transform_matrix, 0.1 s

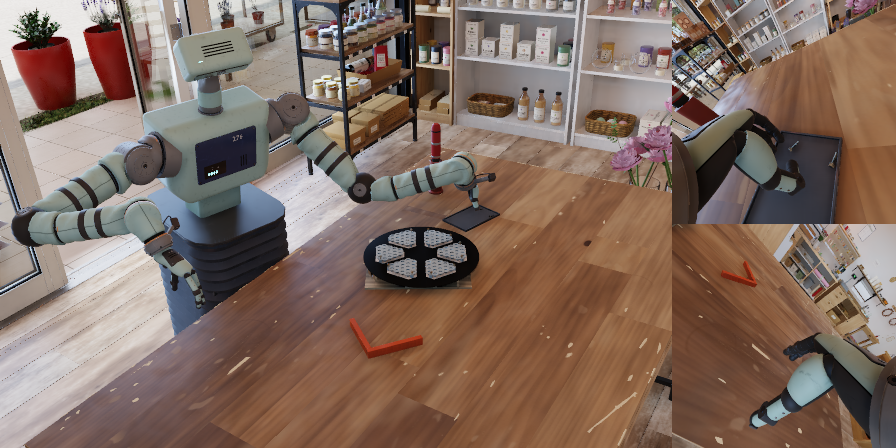R 454 -319 149, 1 0 -100, 98 17 1, 81, tips 13 -11 103, 18 87 105, 3 89 105. L 471 628 23, 21 17 -96, 73 -69 4, 18, tips 14 -17 91, 14 -59 92, 6 -36 62. Base. Camera 1703 -800 1007, -71 52 -48, 62 78 -7
right matrix: -0.174 0.985 0.006 0.454 0.985 0.174 0.003 -0.319 0.002 0.007 -1.000 0.149; gripper: 0.081; thumb: 0.013 -0.011 0.103; index: 0.018 0.087 0.105; middle: 0.003 0.089 0.105
left matrix: 0.655 0.727 0.206 0.471 0.709 -0.686 0.165 0.628 0.261 0.038 -0.965 0.023; gripper: 0.018; thumb: 0.014 -0.017 0.091; index: 0.014 -0.059 0.092; middle: 0.006 -0.036 0.062
base: 0.000 0.000 0.000

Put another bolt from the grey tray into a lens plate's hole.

right matrix: -0.174 0.985 0.007 0.454 0.985 0.174 0.002 -0.319 0.001 0.007 -1.000 0.149; index: 0.018 0.089 0.104
left matrix: 0.578 0.795 0.187 0.465 0.773 -0.606 0.186 0.628 0.261 0.037 -0.965 0.024; gripper: 0.016; thumb: 0.014 -0.019 0.091; index: 0.014 -0.058 0.091
